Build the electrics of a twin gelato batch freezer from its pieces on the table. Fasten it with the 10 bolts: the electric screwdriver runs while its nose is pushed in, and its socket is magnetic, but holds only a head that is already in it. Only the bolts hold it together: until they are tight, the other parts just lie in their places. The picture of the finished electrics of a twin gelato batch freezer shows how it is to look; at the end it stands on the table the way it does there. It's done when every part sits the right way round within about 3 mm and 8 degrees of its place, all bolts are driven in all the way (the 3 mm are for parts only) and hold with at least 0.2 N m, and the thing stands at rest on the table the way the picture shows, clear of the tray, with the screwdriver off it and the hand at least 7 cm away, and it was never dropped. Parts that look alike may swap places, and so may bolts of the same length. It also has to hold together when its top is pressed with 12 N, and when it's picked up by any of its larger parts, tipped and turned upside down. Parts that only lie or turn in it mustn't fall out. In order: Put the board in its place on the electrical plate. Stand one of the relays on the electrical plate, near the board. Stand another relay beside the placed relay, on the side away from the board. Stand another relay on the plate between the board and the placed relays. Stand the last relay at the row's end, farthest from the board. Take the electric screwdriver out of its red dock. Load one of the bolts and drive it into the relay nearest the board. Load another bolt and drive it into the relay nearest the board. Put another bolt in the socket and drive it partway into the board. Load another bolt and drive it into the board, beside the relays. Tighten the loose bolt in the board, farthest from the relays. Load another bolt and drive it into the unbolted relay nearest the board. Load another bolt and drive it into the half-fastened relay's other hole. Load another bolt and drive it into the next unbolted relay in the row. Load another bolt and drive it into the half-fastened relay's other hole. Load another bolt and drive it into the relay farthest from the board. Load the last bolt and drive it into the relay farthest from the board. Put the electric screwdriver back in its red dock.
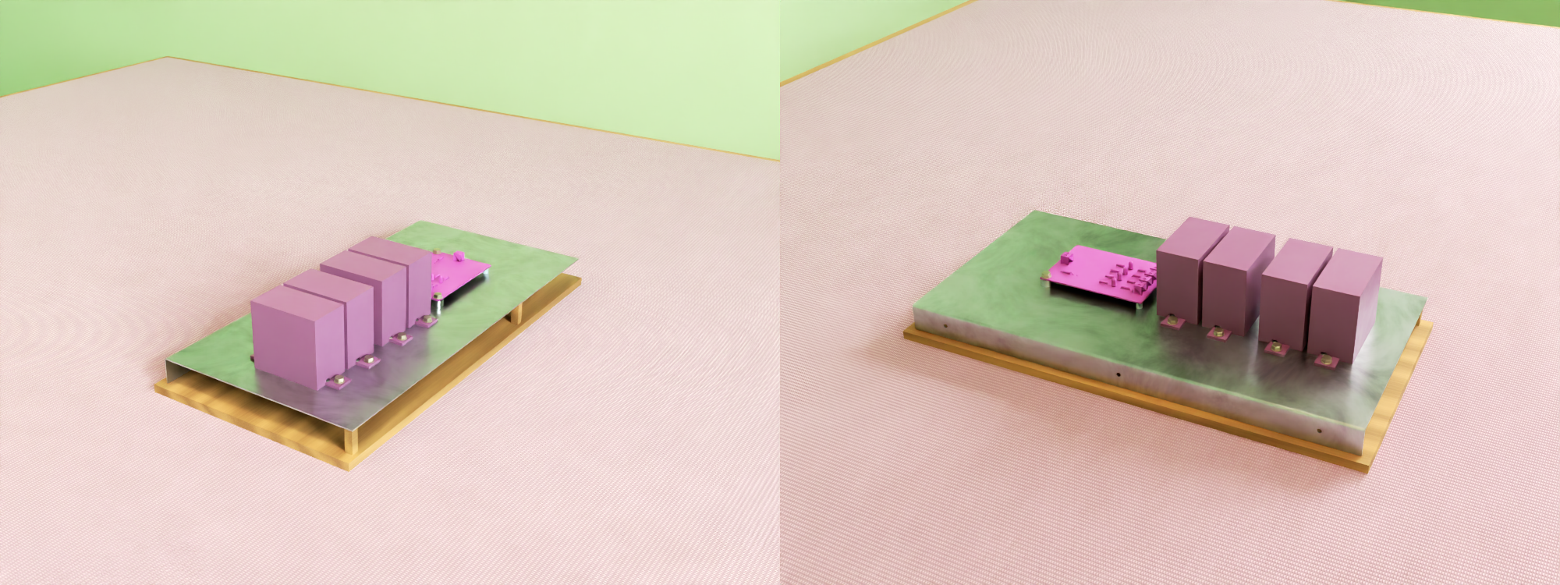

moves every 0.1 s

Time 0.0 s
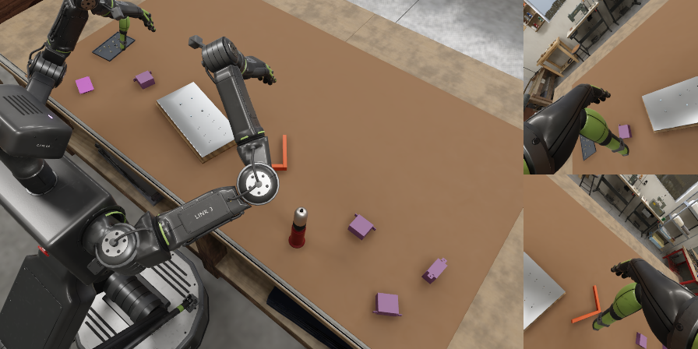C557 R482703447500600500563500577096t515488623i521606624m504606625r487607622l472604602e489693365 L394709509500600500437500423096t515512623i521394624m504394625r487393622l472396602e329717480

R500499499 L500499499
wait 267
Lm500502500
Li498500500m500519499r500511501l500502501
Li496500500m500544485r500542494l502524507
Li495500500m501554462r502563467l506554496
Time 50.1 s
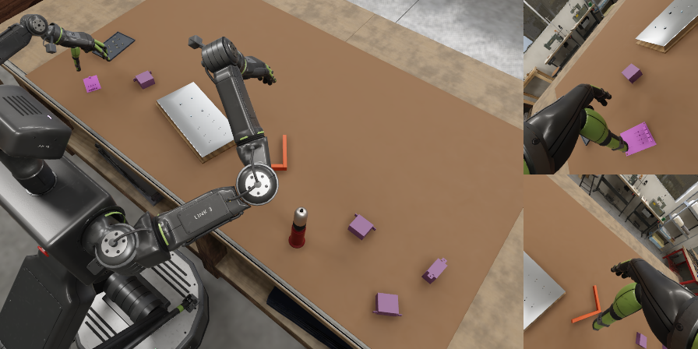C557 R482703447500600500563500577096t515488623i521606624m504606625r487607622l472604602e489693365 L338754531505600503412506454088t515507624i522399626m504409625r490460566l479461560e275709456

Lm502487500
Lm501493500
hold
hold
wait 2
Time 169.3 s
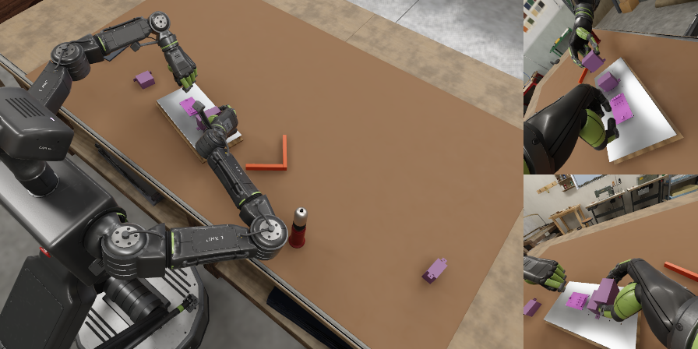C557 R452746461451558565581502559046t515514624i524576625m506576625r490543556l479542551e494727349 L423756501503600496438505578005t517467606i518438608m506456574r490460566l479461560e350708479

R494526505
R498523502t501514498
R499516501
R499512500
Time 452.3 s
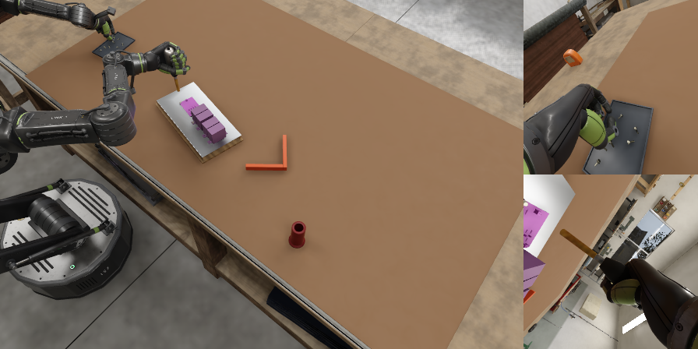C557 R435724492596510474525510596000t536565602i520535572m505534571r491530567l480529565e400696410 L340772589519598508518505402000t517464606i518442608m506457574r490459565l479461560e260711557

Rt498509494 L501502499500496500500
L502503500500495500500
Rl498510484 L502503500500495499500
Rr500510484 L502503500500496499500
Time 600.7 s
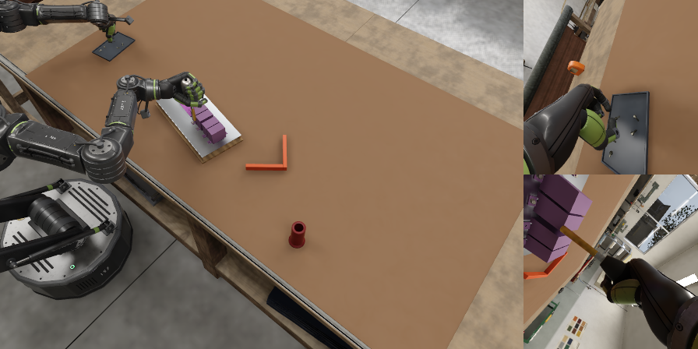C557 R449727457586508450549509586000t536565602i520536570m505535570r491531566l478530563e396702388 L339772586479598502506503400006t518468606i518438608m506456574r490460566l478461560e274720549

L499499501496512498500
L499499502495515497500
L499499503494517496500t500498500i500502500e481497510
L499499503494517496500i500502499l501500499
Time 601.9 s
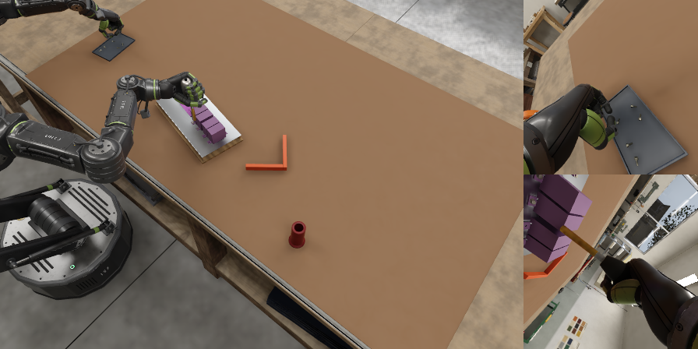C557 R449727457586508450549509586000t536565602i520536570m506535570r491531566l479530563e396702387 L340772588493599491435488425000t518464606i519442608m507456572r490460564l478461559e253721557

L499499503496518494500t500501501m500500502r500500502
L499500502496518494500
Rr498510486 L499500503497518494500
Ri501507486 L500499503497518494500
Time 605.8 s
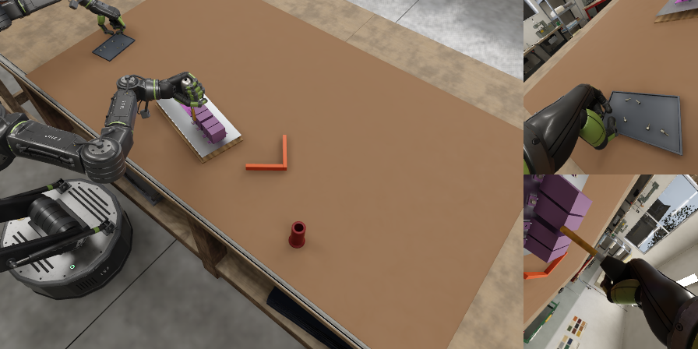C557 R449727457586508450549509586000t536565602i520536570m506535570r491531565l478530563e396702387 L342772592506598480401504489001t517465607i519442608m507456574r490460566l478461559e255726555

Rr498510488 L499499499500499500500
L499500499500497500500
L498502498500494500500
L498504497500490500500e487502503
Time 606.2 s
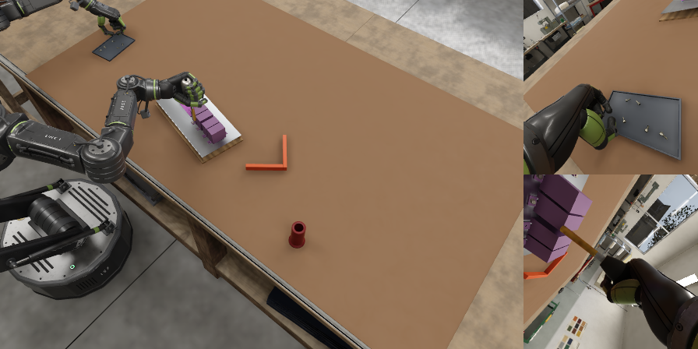C557 R449727457586508450549509586000t536565602i520536570m506535570r491531566l478530563e396702387 L342773591507598481402504482001t517465607i519442608m507456574r490460566l478461559e253727555

L499505497500488500500
L499505498500490499500
Rr499510487 L499505498500493499500
L498505499500496500500
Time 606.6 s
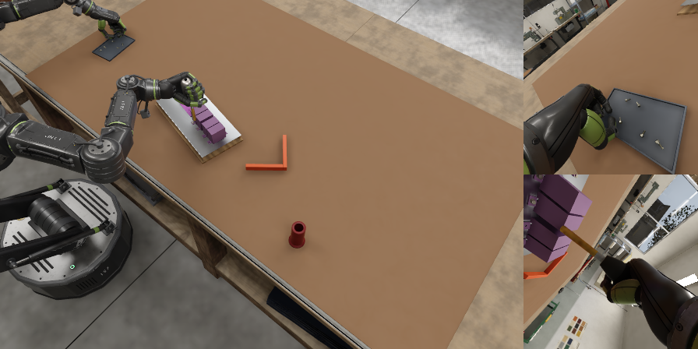C557 R449727457586508450549509586000t536565602i520536570m506535570r491531566l478530563e396702387 L342776590510598482405504470001t517465607i519442608m507456574r490460566l478461559e248728556

Rm499508488 L499503499
L499501499
L499500498
L498500498
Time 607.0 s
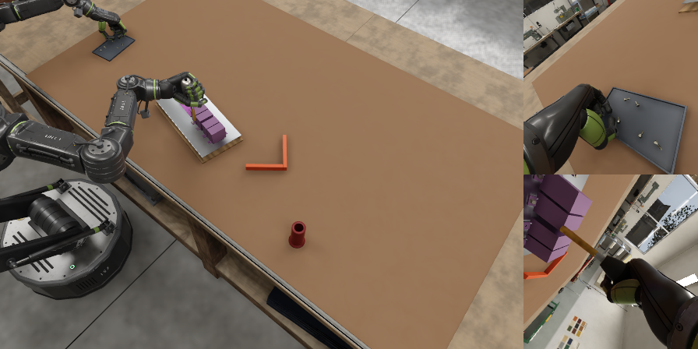C557 R449727457586508450549509586000t536565602i520536570m505535570r491531566l478530563e396702387 L342777590510598482405504469001t517465607i519442608m507456574r490460566l478461559e248728555

Rl501511487 L497500497
L496499496
L496499495
L497499495
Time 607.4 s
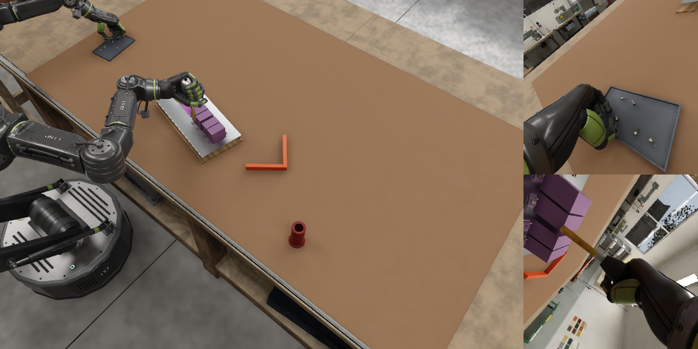C557 R449727457586508450549509586000t536565602i520536570m505535570r491531566l478530563e396702387 L341777588510598482405504469001t517465607i519442608m507456574r490460566l478461559e246729556

L499499495
Rm500509489 L500498495
L500499495
L500499496
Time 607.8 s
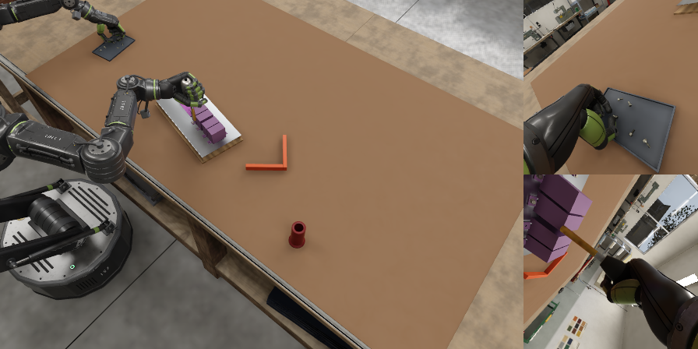C557 R449727457586508450549509586000t536565602i520536570m505535570r491531566l478530563e396702387 L341777586510598482405504469001t517465607i519442608m507456574r490460566l478461559e245729556

L501498496
L501498496
L501499496
L501499497
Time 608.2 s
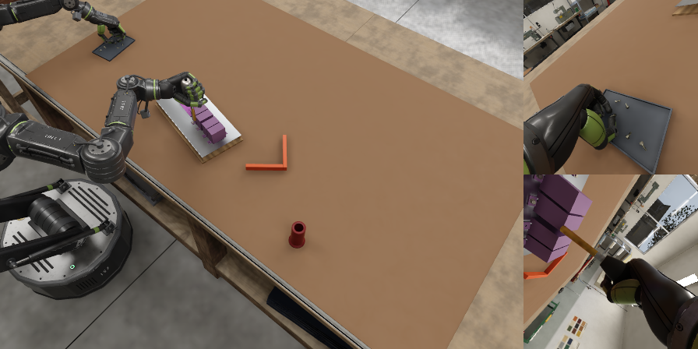C557 R449727457586508450549509586000t536565602i520536570m505535570r491531566l478530563e396702387 L342777585510598482405504469001t517465607i519442608m507456574r490460566l478461559e245729555

L502499498
hold
L501499499
L500497500
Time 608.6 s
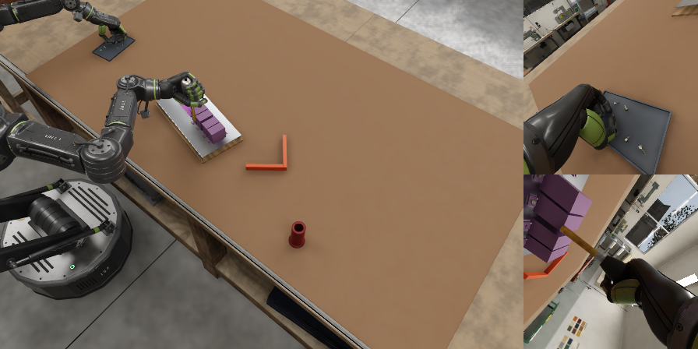C557 R449727457586508450549509586000t536565602i520536570m505535570r491531566l478530563e396702387 L343777584510598482405504469001t517465607i519442608m507456574r490460566l478461559e246729555

L500495501
L499493503
L498492505
L496491507
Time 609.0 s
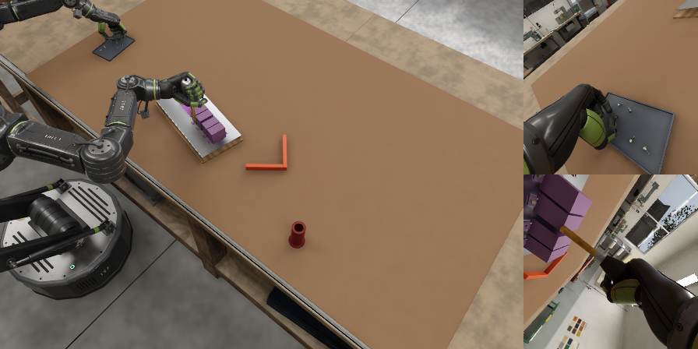C557 R449727457586508450549509586000t536565602i520536570m505535570r491531566l478530563e396702387 L343774586510598482405504469001t517465607i519442608m507456574r490460566l478461559e247728556

L496492507
L497494506
L498496503
L498497501
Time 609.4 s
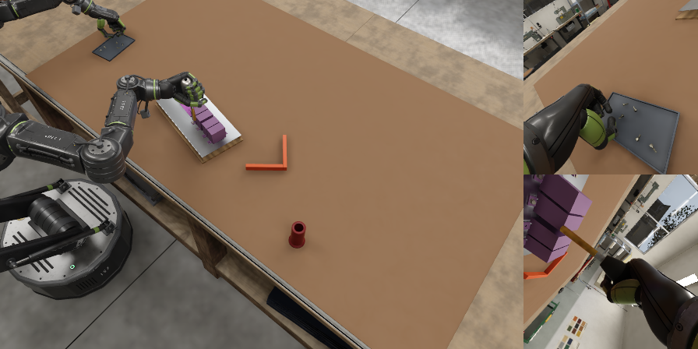C557 R449727458586508450549509586000t536565602i520536570m505535570r491531566l478530563e396702387 L342773588510598482405504469001t517465607i519442608m507456574r490460566l478461559e247727556

hold
Rr499510487
Rl501510487
hold
hold
hold
Ri501507485
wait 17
Rl501511488
hold
hold
hold
hold
hold
L499500499500499500500
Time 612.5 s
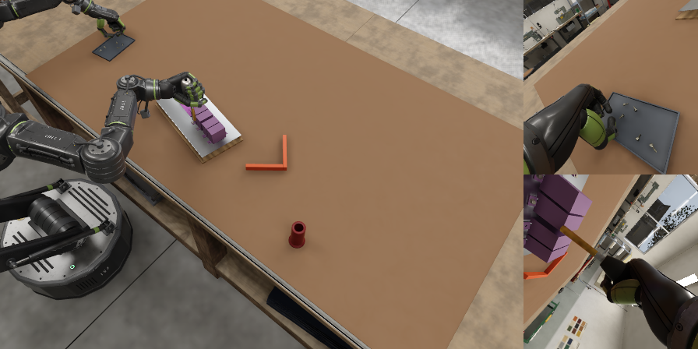C557 R449727457586508450549509586000t536565602i520536570m505535570r491531566l479530563e396702387 L342772588510598482405504469001t517465607i519442608m507456574r490460566l478461559e247727556

Rr498510487 L499500498500498500500
L499501497500497500500
Ri502507486m500508488 L499502497500496499500
L499503496500495499500
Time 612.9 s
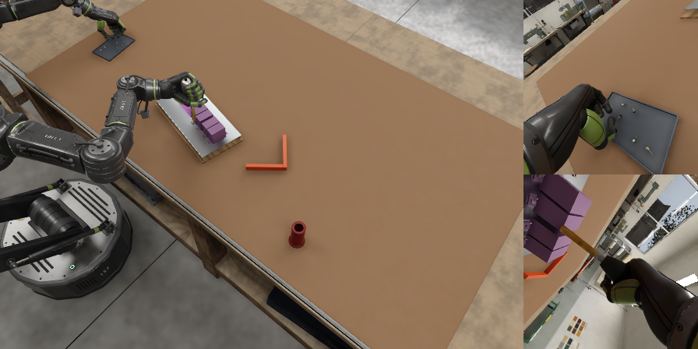C557 R449727457586508450549509586000t536565602i520536570m506535570r491531566l479530563e396702387 L342774587512598482407504464001t517465607i519442608m507456574r490460566l478461559e246728556

L499503496500495500500
L499503496500496500500
Rr499510487 L499503497500496500500
L499503497500496500500
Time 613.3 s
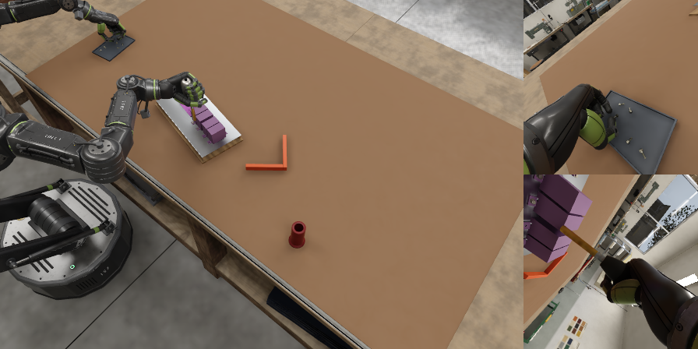C557 R449727457586508450549509586000t536565602i520536570m506535570r491531566l479530563e396702387 L343775585512598483409504458001t517465607i519442608m507456574r490460566l478461559e244729556

L499502497500497500500
Ri501507486 L499502498
L499502499500499500500
L499502499
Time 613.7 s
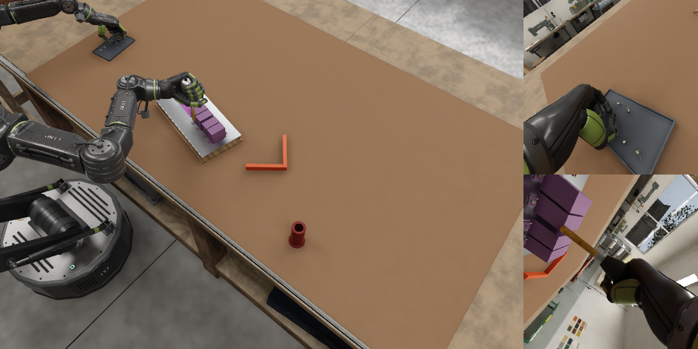C557 R449727457586508450549509586000t536565602i520536570m506535570r491531566l479530563e396702387 L343777585513598483410504456001t517465607i519442608m507456574r490460566l478461559e244729556

L499501499
L499501500
Rm499509489 L499502500
L498502500
L499499500
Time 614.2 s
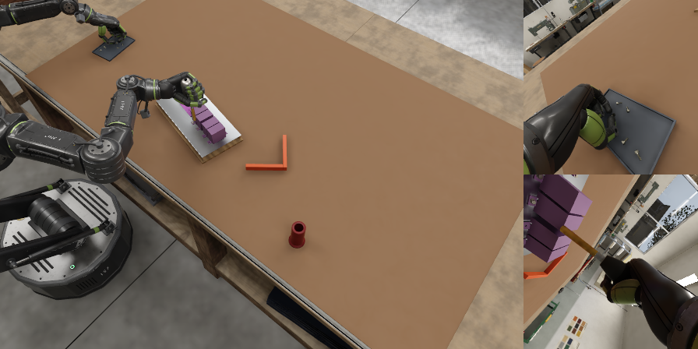C557 R449727457586508450549509586000t536565602i520536570m505535570r491531566l479530563e396702387 L343777585513598483410504456000t518464606i519442608m507456574r490460566l478461559e244730555

hold
L499499500
Rl500510487
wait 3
L498500500
L498502500
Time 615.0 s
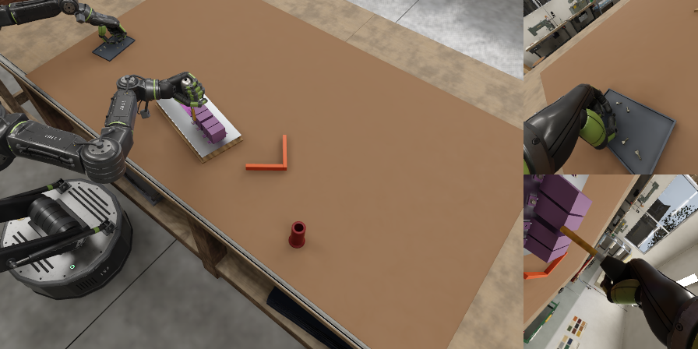C557 R449727457586508450549509586000t536565602i520536570m505535570r491531566l478530562e396702387 L343777585513598483410504456000t518464606i519442608m507456574r490460566l478461559e244730556

L498503500
hold
Rl501511487
Lt499497501i500505500
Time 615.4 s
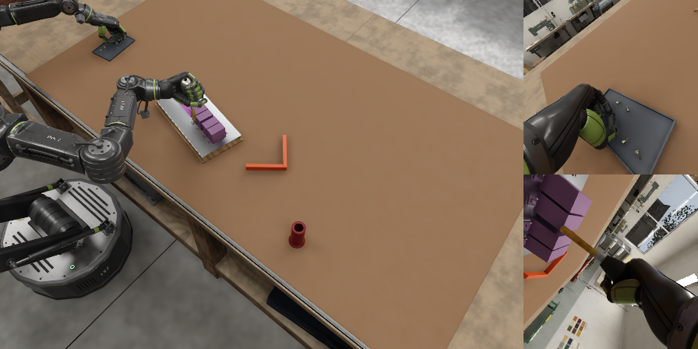C557 R449727457586508450549509586000t536565602i520536570m505535570r491531566l478530562e396702388 L343778585513598483410504456000t518464605i519442608m507456574r490460566l478461559e244730555

hold
Li500505500
Rm500508489 Lt500498501i501504500
Lt500498501
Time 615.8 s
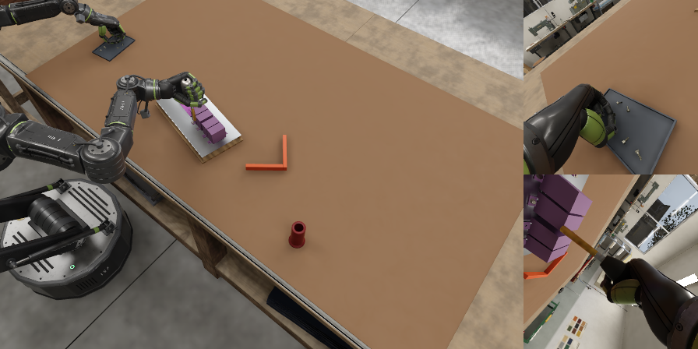C557 R449727457586508450549509586000t536565602i520536570m505535570r491531566l478530562e396702388 L343778585513598483410504456000t518461606i519447608m507456574r490460566l478461559e244730555

Lt500501500i500501499
Lt500499499i500503498m500500499r500500498l501500499
Rt497505498 Lt500497498i500504497m500500497r500500497l501500497
hold
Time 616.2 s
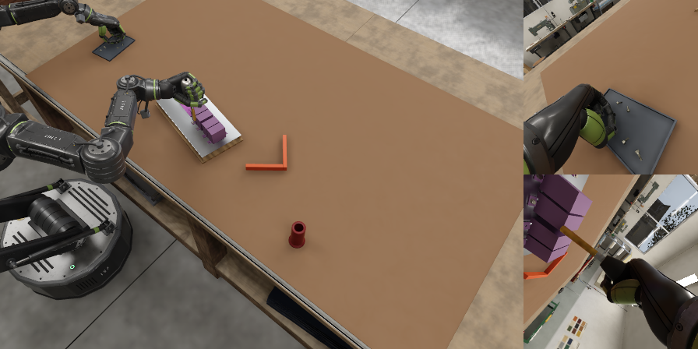C557 R449727457586508450549509586000t536565602i520536570m506535570r491531566l478530562e396702388 L343778585513598483410504456000t518461605i519448608m507456572r490460564l479461558e244730555

Li501504498m500500497r500500497l501500497
Lm500500497r500500497
Lm500500497r500500497l500499498
Lm500500497r500500497l500500498
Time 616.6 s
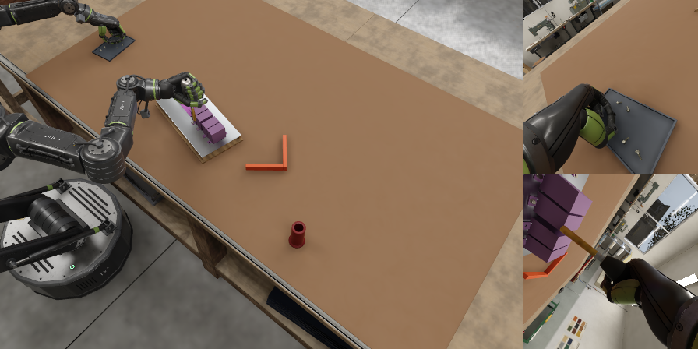C557 R449727457586508450549509586000t536565603i520536570m506535570r491531566l478530562e396702388 L343778585513598483410504456000t518461605i519448608m507456568r491460560l479460554e244730555

Rt498506496 Lm500500497l500500498
R497498502501500501500 L499501499m500500497r500499497l500499498
R494497507503499503500 L499499499t500496498m500500497
R489495514506498505500 L500494497499499500500m500499498r499499498l500499499
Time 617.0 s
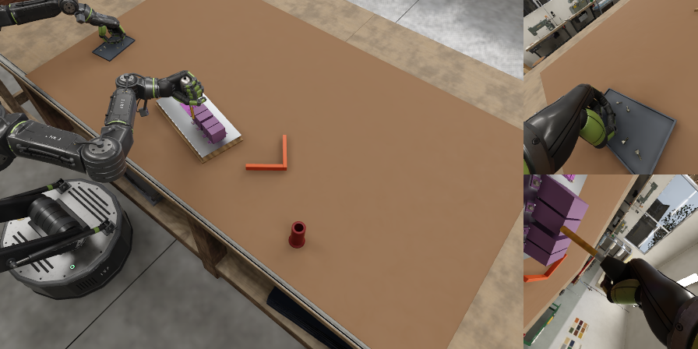C557 R448726459586511451548508587000t536565602i520536570m506535570r491531566l478530562e396702388 L343778585512598483411504456000t518461605i519448608m507456564r491459557l479459552e244730555

R484494520509498508500 L502485494498498500500m500499498r499499499l500499499
R480495526511497511500 L505476489495495500500
R478497531513496513500 L508471483492492500500r500498499l500499499
R476500534514496513500l501511488 L512471479490490500500
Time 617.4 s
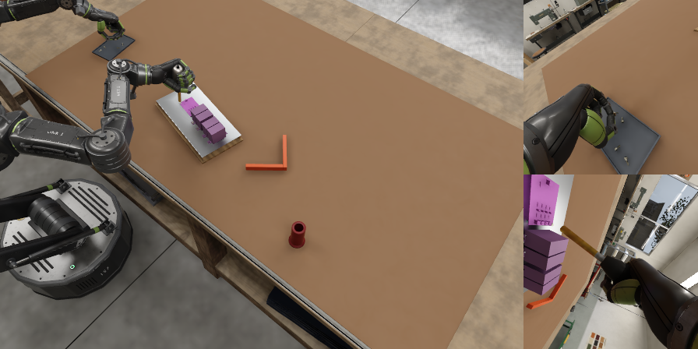C557 R440726472585533459543501590000t536565602i520536570m506535570r491531566l478530562e398701394 L346768579514596476415499447000t518461605i519448608m507455563r490458556l478458551e245727556

R476504537514496513500 L516471476488489500500
R476507538514496514500e504499525 L517471475487488501500t501495498
R475508539515496514500 L516469474486488502500
R474507539515496513500 L514469475487489503500
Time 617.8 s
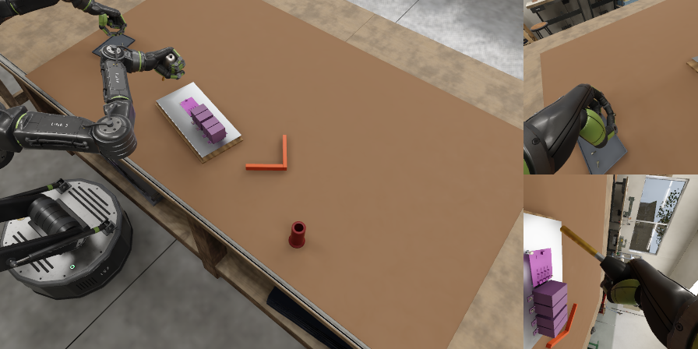C557 R429731489578556473539490591000t536565602i520536570m506535570r491531566l478530563e400701404 L354755568518590460426486435000t518460606i519448608m507455563r490457556l478458551e251722556

R473509539514496513500e502504525 L512472475488490503500
R472507539514496513500 L511475478490492502500
R472507540514496513500 L507483485492494502500
R472506541514496513500 L504489492495497501500
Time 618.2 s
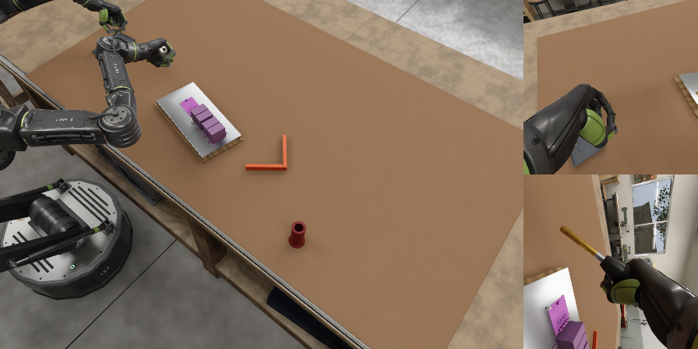C557 R417736507567574490537478590000t536565602i520536570m506535570r491531566l478530563e400704415 L358746560520585451434475429000t518460606i519448608m507455563r490457556l478458551e257719556

R471508542513496513500e498508527
R471507542513496512500 L499498499e500497501
R471507541513496511500
R472505539512496510500 L499497500
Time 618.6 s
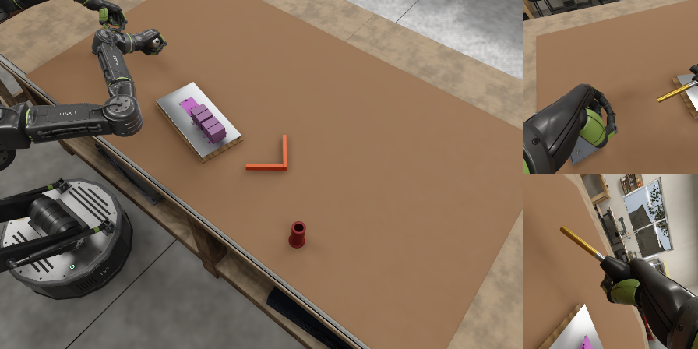C557 R404740526553584508537468587000t536565602i520536570m506535570r491531566l478530563e398708427 L358746559520584450434474430000t518460606i519448608m507455563r490457556l478458551e258718556

R473509534509497509500
R476509528507498507500
R479509521505498504500
R484507514503499502500
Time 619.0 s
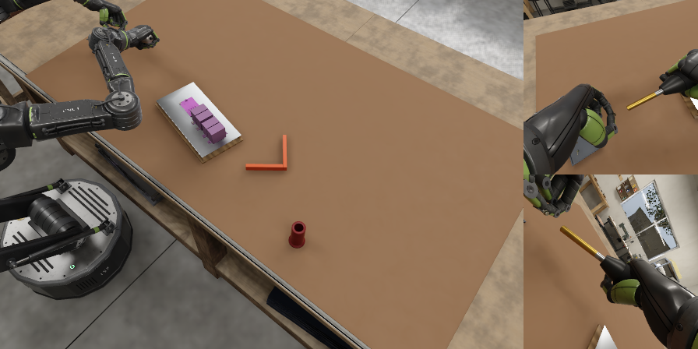C557 R395745538545588517537464586000t536565602i520536570m506535570r491531566l478530563e395713437 L358746559520584450434474430000t518460606i519448608m507455563r490457556l478458551e258718556

R489505508502499501500
R494502504e498500505
R497500501
hold
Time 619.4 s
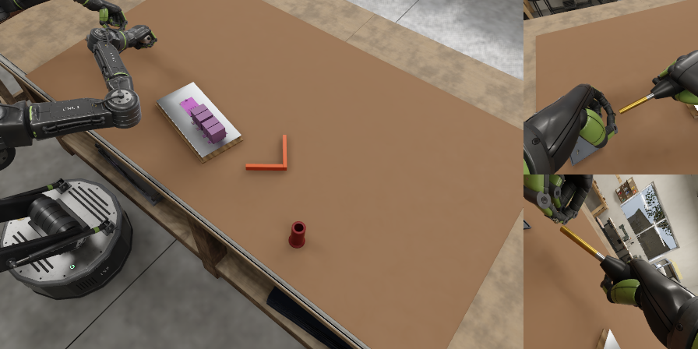C557 R393746540545587518537463585000t536565602i520536570m506535570r491531566l478530563e394714439 L358746559520584450434474430000t518460606i519448608m507455563r490457556l478458551e258718556

L499499499500499500500
Rl501510487
hold
Lt501493496i501506497m500500501
Lt502489493i502510493r500500501l500501501
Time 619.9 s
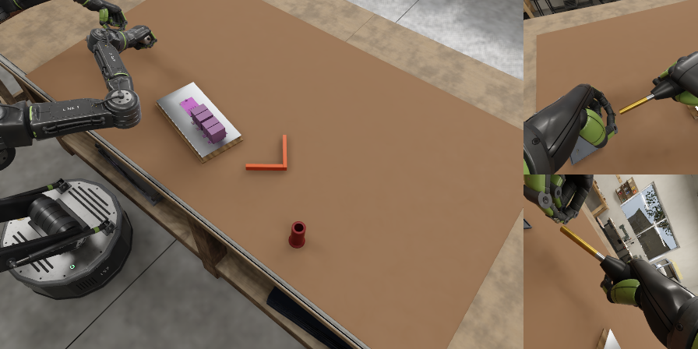C557 R393747540545588518537463585000t536565602i520536570m506535570r491531565l478530562e394714439 L358746559521584450434474429000t518460606i520448608m507455563r490457556l478458551e258718556

Rt498505496 Lt502486491i502513491l500500501
hold
Lt503485490i503514491m500500499r500500499l500500499
hold
